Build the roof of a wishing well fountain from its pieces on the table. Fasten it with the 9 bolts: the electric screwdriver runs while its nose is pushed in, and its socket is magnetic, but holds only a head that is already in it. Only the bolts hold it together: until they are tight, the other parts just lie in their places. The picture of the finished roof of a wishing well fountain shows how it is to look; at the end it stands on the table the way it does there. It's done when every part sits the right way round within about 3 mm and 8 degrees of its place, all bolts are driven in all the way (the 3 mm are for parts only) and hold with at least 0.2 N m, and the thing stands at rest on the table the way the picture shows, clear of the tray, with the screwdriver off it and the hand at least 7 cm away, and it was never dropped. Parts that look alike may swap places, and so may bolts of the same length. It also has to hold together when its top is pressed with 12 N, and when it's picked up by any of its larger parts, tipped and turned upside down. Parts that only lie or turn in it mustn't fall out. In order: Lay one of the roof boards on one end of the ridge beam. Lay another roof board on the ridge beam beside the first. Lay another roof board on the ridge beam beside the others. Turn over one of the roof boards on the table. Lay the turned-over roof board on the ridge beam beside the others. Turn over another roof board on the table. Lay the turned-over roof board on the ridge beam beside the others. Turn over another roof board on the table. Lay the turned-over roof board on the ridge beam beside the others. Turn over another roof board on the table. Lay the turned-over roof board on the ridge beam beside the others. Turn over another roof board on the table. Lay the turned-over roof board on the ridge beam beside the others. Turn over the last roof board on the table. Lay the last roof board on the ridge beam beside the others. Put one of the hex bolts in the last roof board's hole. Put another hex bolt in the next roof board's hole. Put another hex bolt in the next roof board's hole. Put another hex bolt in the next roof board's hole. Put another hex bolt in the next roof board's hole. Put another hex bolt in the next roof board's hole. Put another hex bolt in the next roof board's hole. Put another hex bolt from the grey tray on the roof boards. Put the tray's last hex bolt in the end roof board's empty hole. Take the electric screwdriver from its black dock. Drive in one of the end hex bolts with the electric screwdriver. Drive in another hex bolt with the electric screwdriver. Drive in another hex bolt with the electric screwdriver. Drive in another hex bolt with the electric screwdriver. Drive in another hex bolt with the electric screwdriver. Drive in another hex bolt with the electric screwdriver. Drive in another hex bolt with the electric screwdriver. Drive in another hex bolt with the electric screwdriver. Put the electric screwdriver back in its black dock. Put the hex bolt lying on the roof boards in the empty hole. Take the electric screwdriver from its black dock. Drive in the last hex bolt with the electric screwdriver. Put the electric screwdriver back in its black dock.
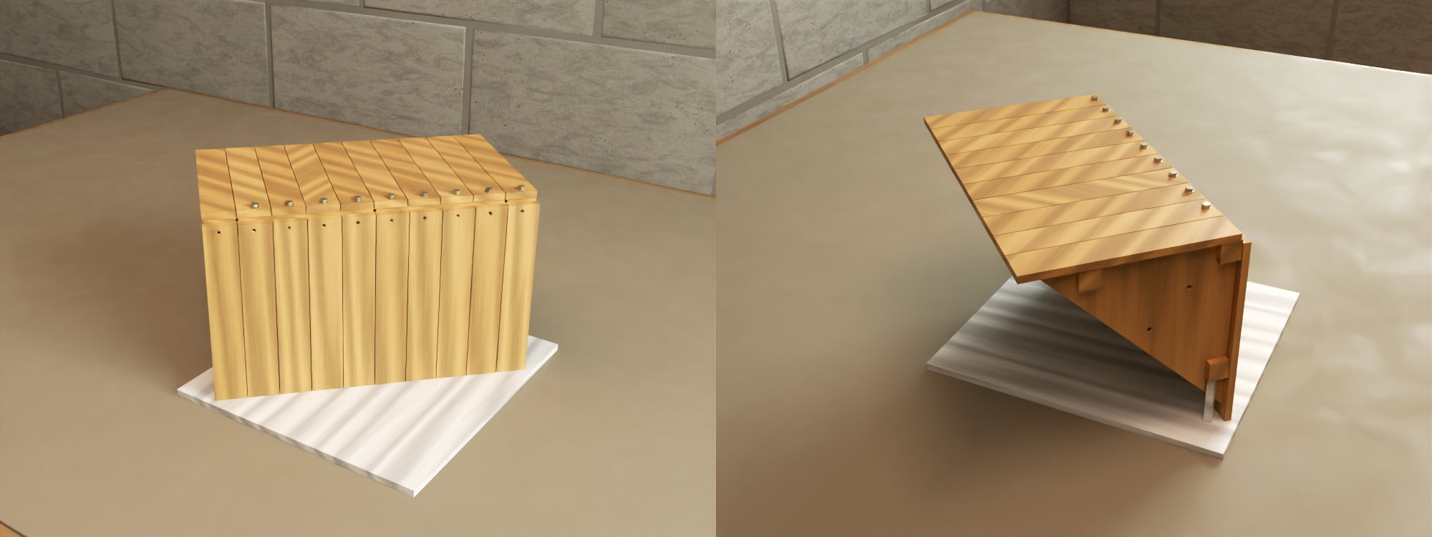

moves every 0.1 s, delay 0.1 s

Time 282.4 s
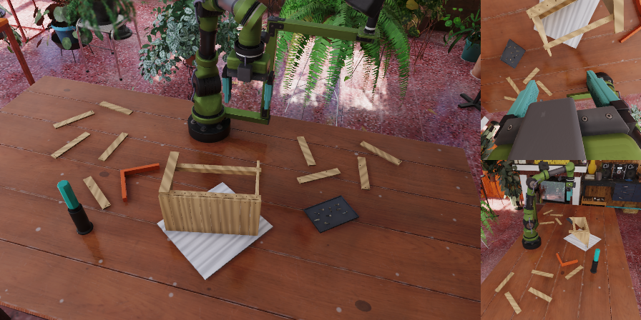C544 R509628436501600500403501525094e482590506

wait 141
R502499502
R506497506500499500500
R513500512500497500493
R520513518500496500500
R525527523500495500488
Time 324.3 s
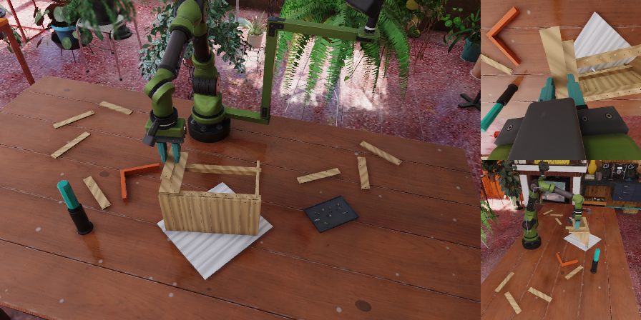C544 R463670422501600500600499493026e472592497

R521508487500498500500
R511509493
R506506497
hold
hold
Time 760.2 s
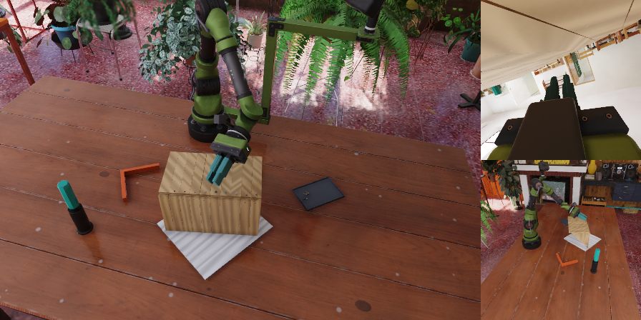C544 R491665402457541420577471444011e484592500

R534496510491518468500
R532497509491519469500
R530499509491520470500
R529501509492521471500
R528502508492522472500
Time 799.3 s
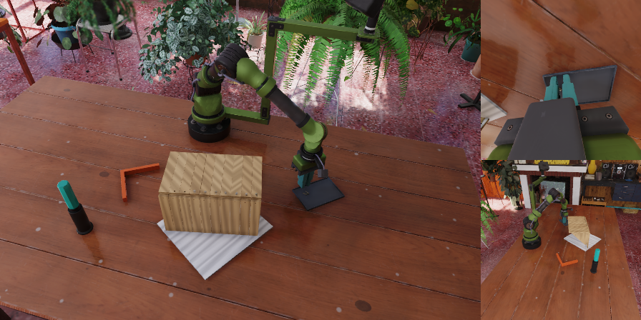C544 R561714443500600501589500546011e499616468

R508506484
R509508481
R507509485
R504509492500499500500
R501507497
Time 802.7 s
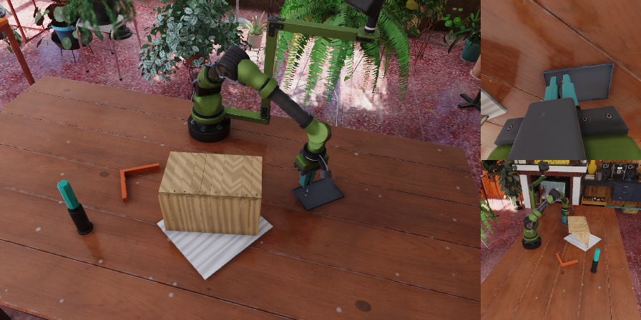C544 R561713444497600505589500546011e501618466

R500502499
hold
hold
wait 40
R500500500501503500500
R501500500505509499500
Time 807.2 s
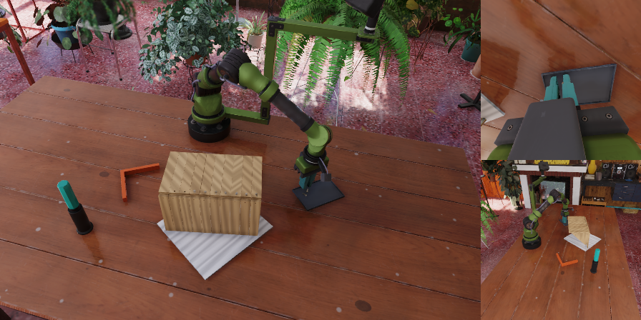C544 R561714443497600506590500544011e501618466

R501500500509515498505
R502501500512520499500
R503501500514524500503
R502501499515526501500
R502502499515524502500
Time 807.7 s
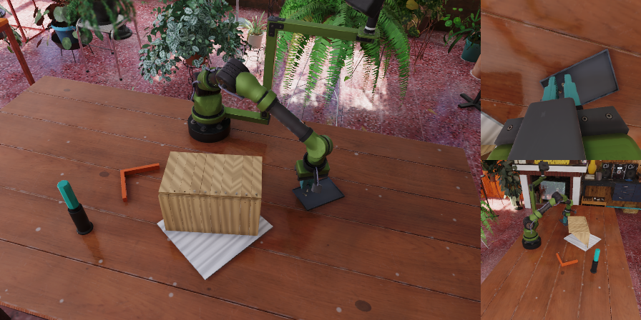C544 R562714443503596529600494506016e500624461

R502502499514521503500
R502503499511516503500
R502506500506509501500
R501508501502503500486
R500505500
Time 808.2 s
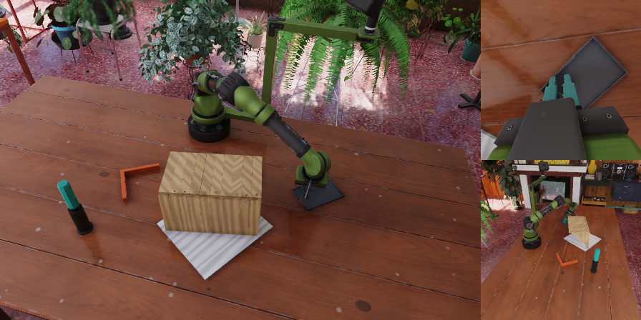C544 R563717443508590543598500481002e500631457

hold
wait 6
R499502500500500500514
R499502500500500500513
hold
hold
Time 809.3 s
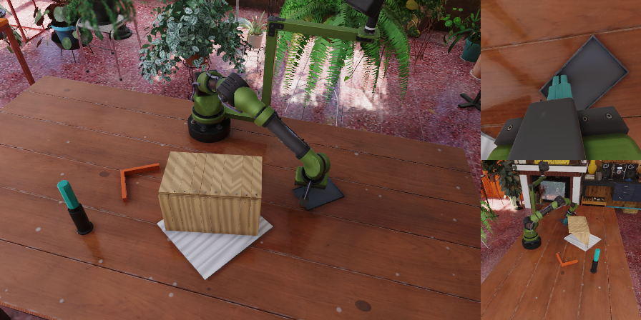C544 R563717443508590543598500481015e500631457

R501498500
R501492503
R502487507
R503488514
R504492519
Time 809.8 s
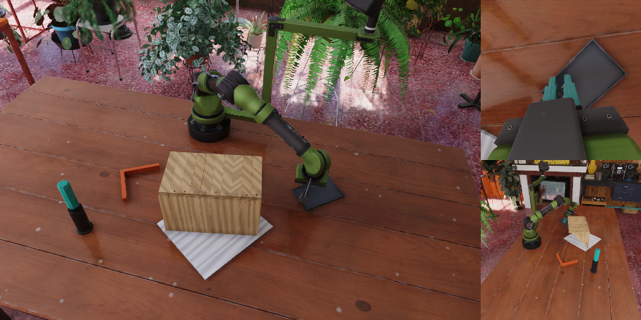C544 R564714445508590543598500481015e500627459

R503496517
R502498512
R501499506
R501499502
hold
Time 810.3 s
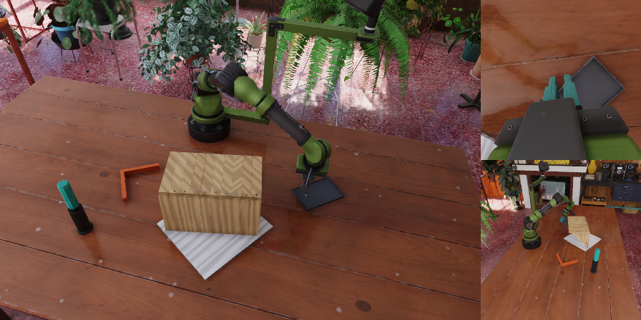C544 R565712452508590543598500481015e499625460

hold
hold
R499496498496496500500
R498491496492491499503
R496493494487485499500
R494499491482480499497
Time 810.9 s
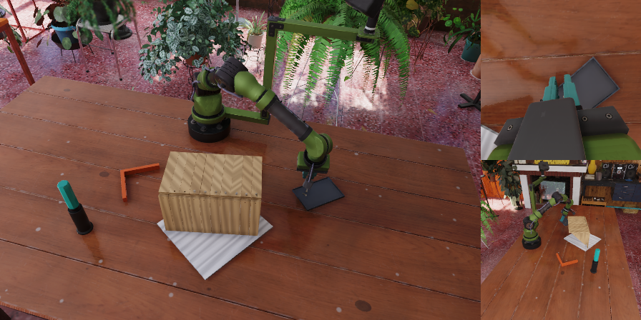C544 R564709450505594533600497494017e499621463

R494503491481478500500
R495504492483479501500
R496507494487484501500
R497510497492490501500
R498508499
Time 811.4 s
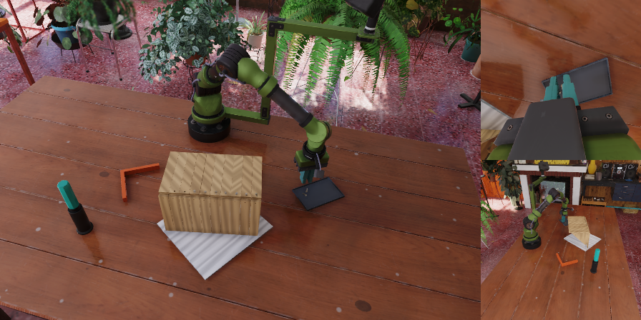C544 R561713446499600506596499528012e500615468

R499504499499499501500
hold
hold
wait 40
R500500500501501500500
R501500499505504499500
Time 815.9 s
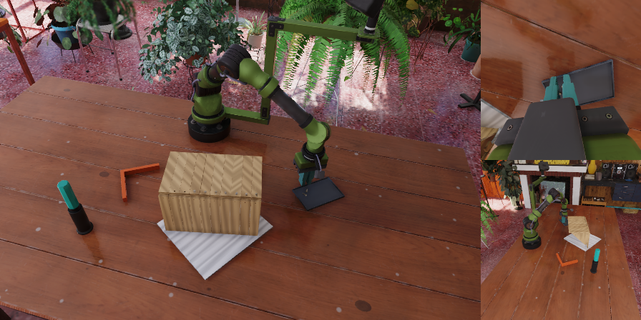C544 R561714446498600506596500528012e501616468

R502501497510509499500
R502501494515513500500
R501502494519515501500
R502503494519515502500
R502504495516513502500
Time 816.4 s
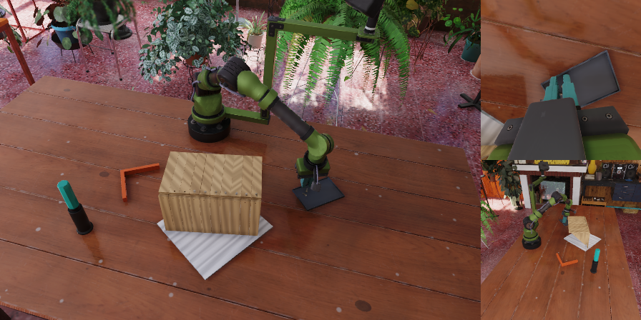C544 R562714444501595531600497507012e502627460

R502506497510508502500
R501508498505504501488
R501506499
hold
R500500500
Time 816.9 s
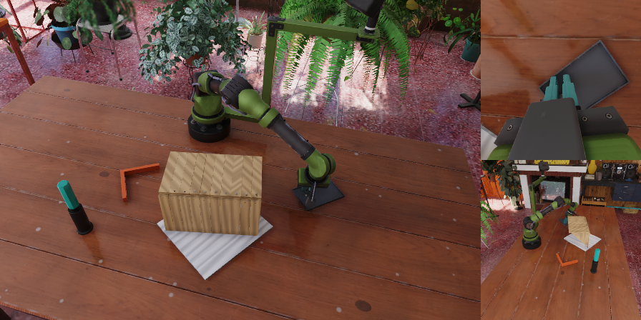C544 R563717443502590543600500496002e503633457

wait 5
R500501500500500500514
R500501500500500500509
hold
hold
hold
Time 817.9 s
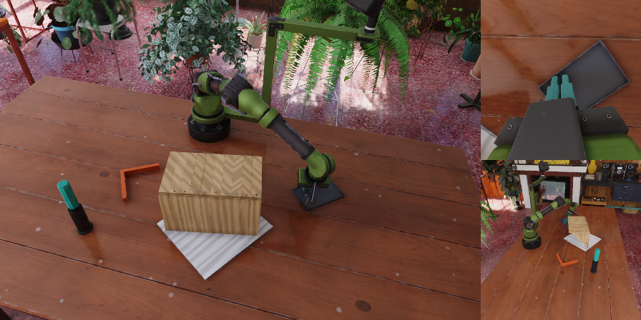C544 R563717443502590543600500496011e503633457

hold
R500499500
R500494502
R500488505
R501488511
R502492518
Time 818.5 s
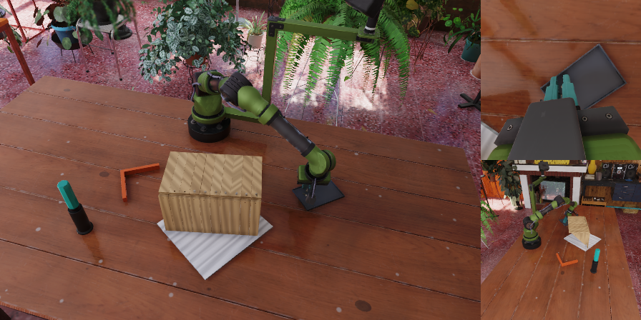C544 R563713446502590543600500496011e502630459

R503495519
R502496515
R501498509
hold
hold
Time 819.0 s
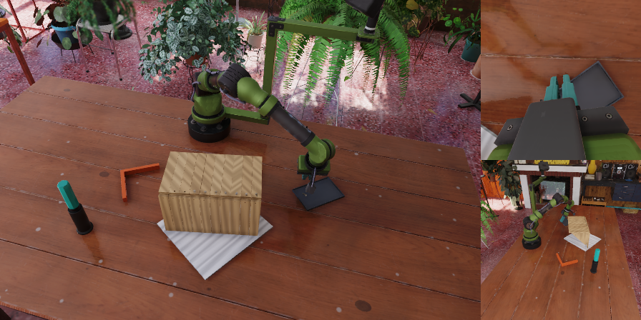C544 R564712452502590543600500496011e501626461

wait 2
R500498499498499500500
R499494496492496500500
R498493493485494500500
R497498489478491500500
R496504489477491500500
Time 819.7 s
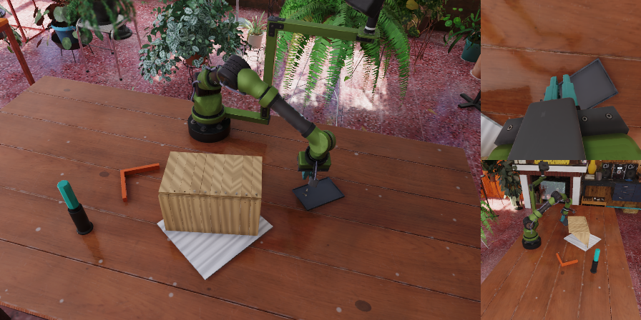C544 R563710448500598519600499507011e501619466

R497509493483493500500
R498511496491496500500
R499507499496498500500
hold
hold
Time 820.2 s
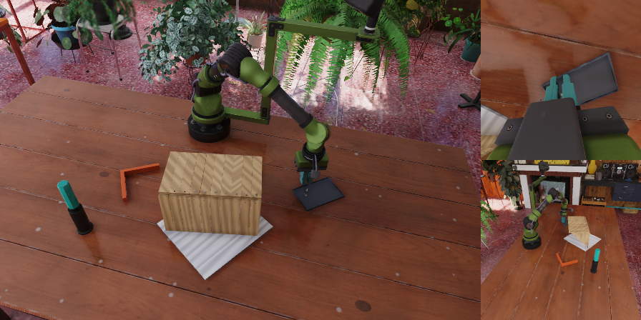C544 R562714447500600506599499512011e502615469

hold
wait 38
R500500499501501500500
R501501497507504500500
R501502495515508499500
R502503494521511499500
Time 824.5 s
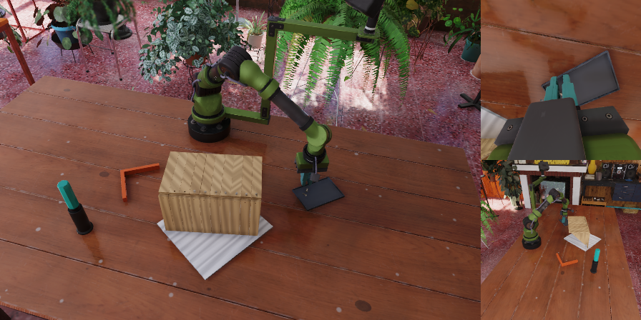C544 R563714445501598521600498504011e501619465

R503503493523513500500
R502506495518510500500
R501510497511505500489
R500508499505502500500
hold
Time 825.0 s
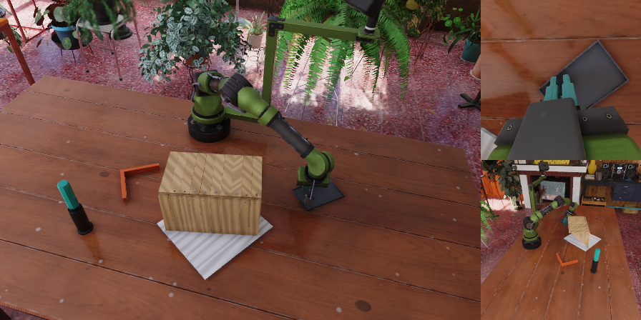C544 R564717443504590543600500492011e503632457

hold
hold
hold
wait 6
R504497498
R511492496
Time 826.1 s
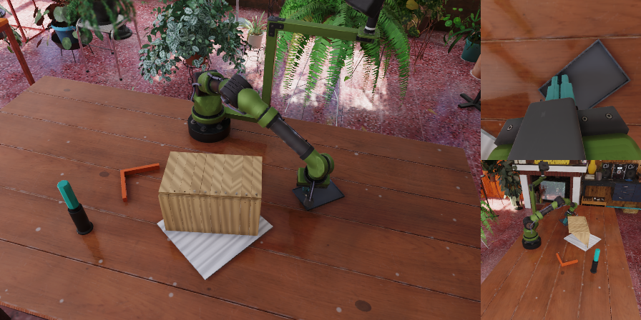C544 R564717443504590543600500492006e503633457

R513494495
R510503496
R505507497500500500514
R502505499500500500508
hold
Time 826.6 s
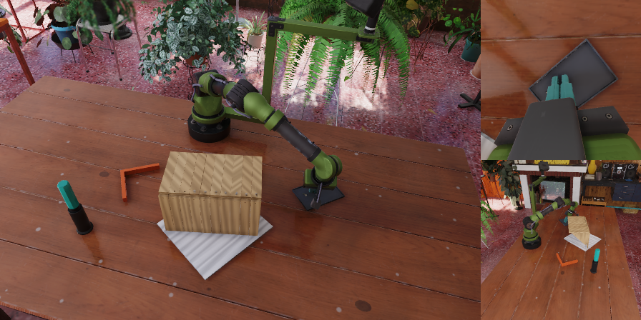C544 R568717441503590543600500492010e507636457

hold
hold
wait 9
R500498500498500500503
R500491502493500501500
R501484504487501502497
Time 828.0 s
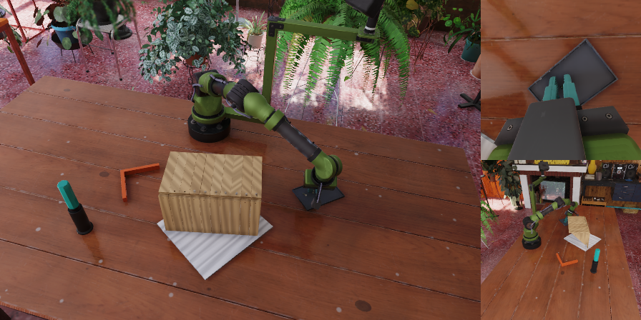C544 R568716442503592539600500492014e506633459

R501485506480501503500
R501491507476501503500
R501501506482501503500
R501507503490501502500
R501506501495500501500
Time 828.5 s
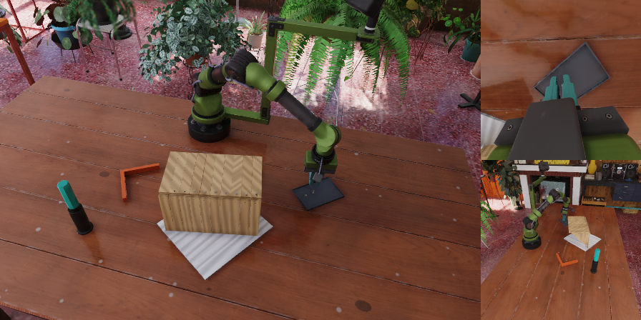C544 R569713445500600509599501489011e507618469

hold
R499500500
hold
hold
hold
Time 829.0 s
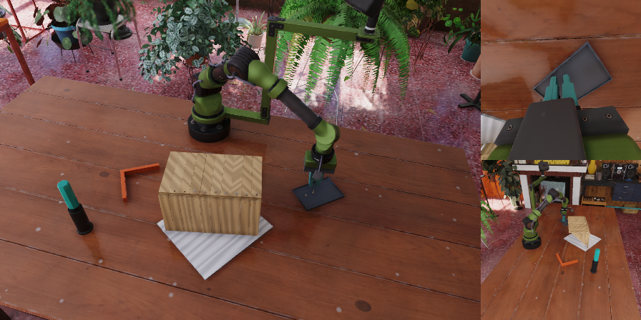C544 R569714445500600506599501490011e507618469

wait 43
R500501499500501500500
R499503492500505499500
R498505484500509499500
R496507480500511500500
R497508481500511500500
R498509488500507500500
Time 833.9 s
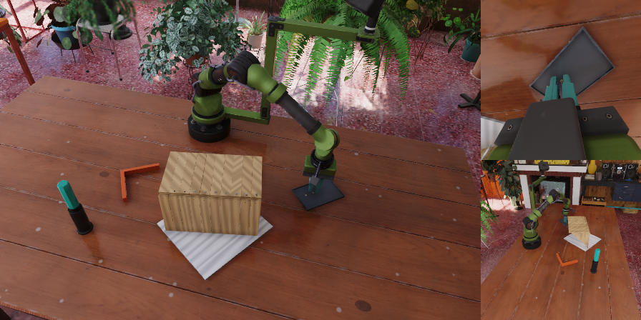C544 R568716438501600506597500476011e507622467

R499509496500503500500
R500506500
hold
hold
R500501501500499500489
hold
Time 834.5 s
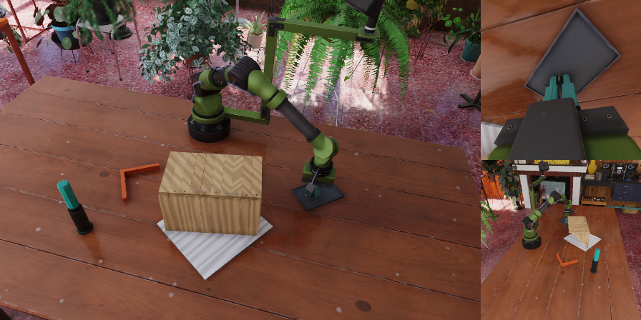C544 R568719436502600506596500472011e508623466

hold
hold
hold
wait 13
R500493500499501501500
R499481499497502503500
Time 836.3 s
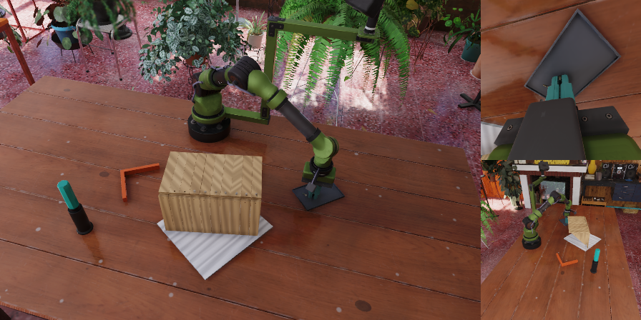C544 R568718436501600505596500472006e508622466

R498467498495502504500
R498456497494502505500
R496451497492503507500
R492451497491504508500
R485453494490504508500
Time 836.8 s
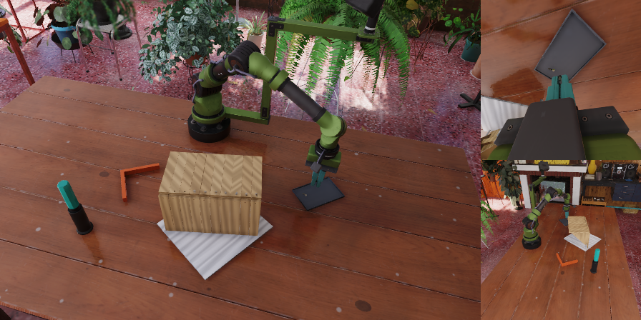C544 R566698435493600494594505467006e508611477

R478455491489504509500
R469460489488504510500
R461466488487504510500
R456472488487505509500
R453476487488504508500
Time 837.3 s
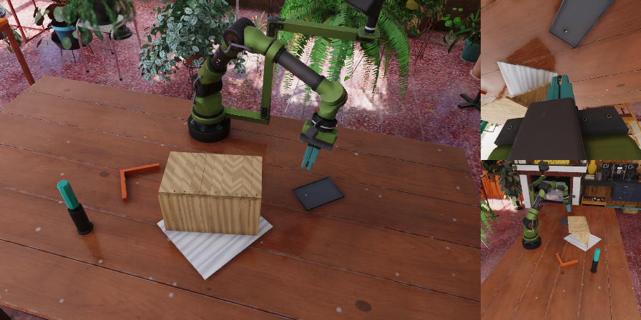C544 R551676429477593472590510458006e502601488

R451480486488504508500
R450483486488504509500
R450486485487504509500
R450488485487504508500
R449490485487504507500
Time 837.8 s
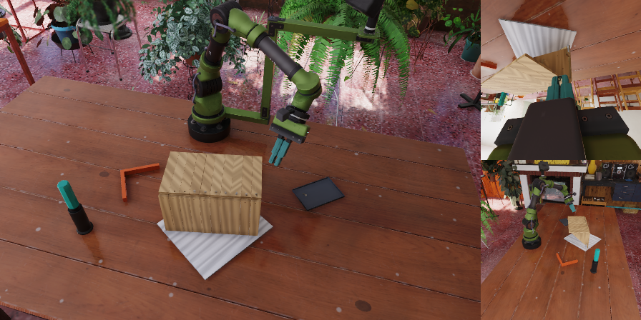C544 R521666419460578452585511448006e492594497

R449493486487503507500
R449496486486503508500
R449498485486503508500
R451500485487503507500
R452500486487502507500
